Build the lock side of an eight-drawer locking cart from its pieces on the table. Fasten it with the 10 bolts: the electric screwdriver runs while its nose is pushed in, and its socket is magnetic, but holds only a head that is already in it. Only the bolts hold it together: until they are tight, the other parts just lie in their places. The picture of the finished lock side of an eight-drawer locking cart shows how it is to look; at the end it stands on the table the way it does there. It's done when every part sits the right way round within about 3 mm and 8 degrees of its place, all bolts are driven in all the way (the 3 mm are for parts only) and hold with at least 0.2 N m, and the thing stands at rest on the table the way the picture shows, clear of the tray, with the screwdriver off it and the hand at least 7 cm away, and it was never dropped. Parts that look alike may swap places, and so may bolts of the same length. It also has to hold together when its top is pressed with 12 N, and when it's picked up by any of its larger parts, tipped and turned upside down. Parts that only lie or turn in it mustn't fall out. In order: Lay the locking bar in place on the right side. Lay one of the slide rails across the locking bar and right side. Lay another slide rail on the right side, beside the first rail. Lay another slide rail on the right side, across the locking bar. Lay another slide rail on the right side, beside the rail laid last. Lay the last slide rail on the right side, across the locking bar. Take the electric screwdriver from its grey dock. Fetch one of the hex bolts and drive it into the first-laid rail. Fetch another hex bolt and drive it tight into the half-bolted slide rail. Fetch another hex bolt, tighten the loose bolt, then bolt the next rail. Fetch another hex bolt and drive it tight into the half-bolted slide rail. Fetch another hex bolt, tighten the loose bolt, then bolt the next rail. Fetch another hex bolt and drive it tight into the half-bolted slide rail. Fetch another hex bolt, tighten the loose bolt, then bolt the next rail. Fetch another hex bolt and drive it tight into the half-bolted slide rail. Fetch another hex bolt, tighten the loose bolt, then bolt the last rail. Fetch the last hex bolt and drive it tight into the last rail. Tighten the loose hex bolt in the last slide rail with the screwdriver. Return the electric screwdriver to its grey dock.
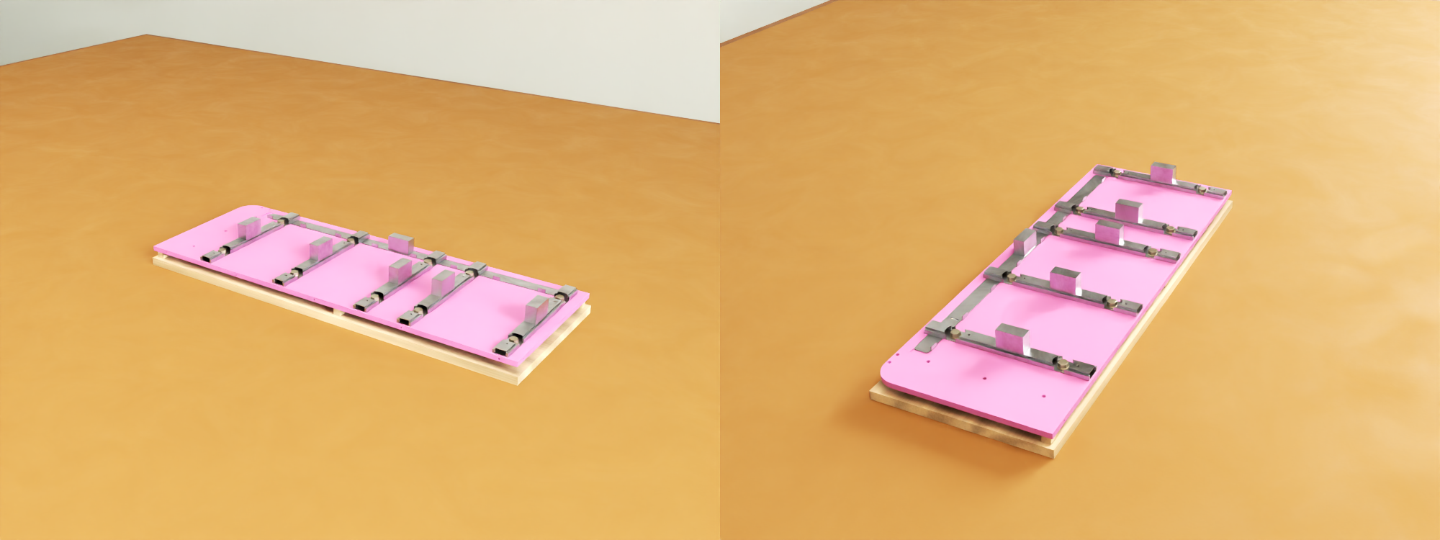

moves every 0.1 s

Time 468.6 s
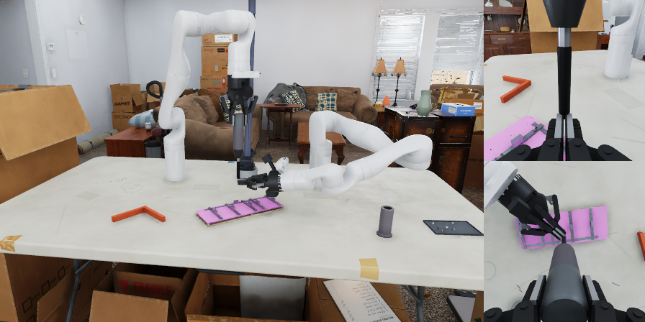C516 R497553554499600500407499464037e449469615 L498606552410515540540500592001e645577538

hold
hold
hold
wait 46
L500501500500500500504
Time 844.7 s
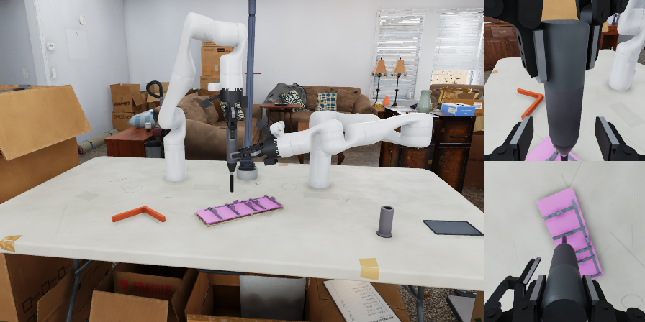C516 R491562544501600500488500599037e459472616 L494578543412526539540500592062e641557535

L482507508
L487505506
L494502502
hold
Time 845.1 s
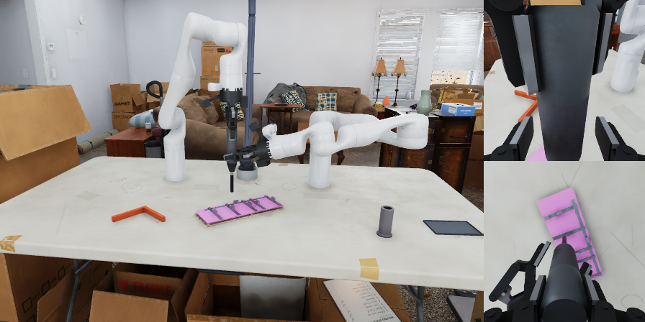C516 R491563544501600500488500599037e459472616 L489580545412526539540500591062e636557532

hold
L500500500500500500460
L500500500500500500460
L500500500500500500460
hold
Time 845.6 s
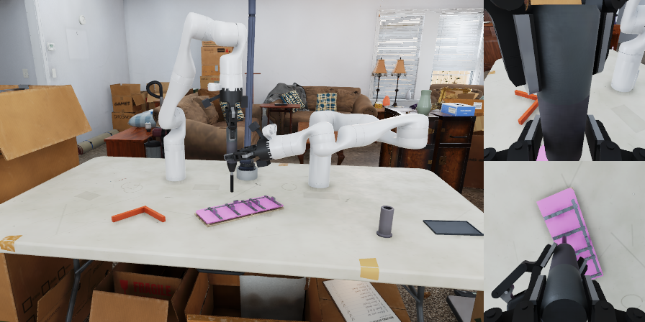C516 R491563544501600500488500599037e458472616 L489580545412526539540500592044e636557532

L500500500500500500460
R500499500 L500500500500500500490
L500500500500500500490
L500500500500500500490
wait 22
R500500500500500500525
hold
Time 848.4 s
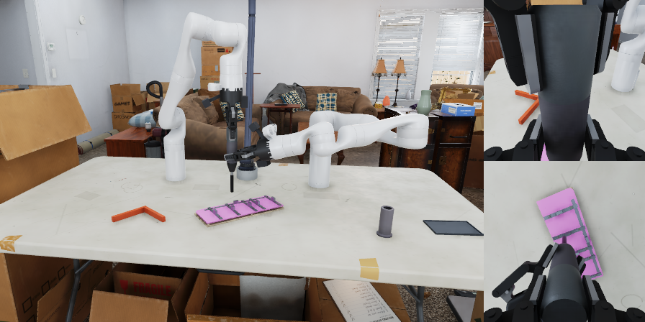C516 R491563544501600500488500599037e458472616 L489580545412526539540500592037e636557532

hold
hold
hold
hold
R500498500
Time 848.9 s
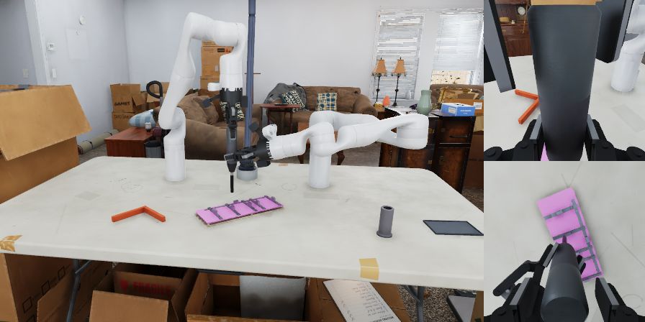C516 R491562544501600500488500599062e458472616 L489580545412526539540499592037e636557532

R500493500
R500484499
R500475499
R496466500
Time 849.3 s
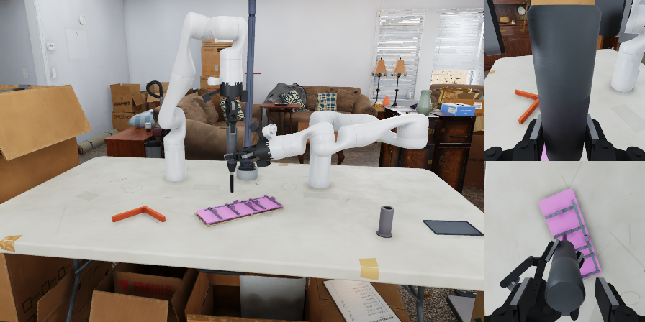C516 R491558543501600500488500599062e458471616 L489580545412526539540500592037e636557532

R491460501
R479464502 L502498499500499500500
R466477504 L507498498500498499500
R459488505 L515497496500496497500
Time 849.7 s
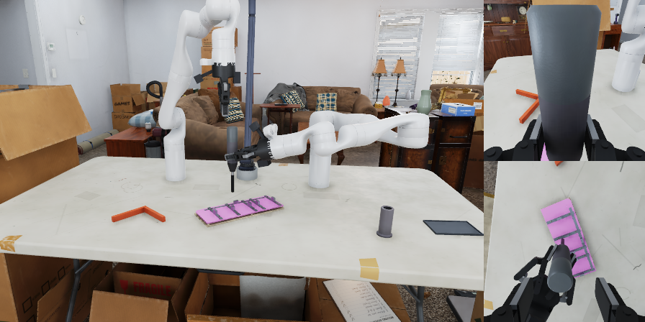C516 R485543544501600500488500599062e452469618 L489580545411526538539499592037e638556533

R462493505 L524496493500494495500
R471495505 L533494490500492493500
R480496503 L541492486499489491500
R489498502 L547492485499487491500
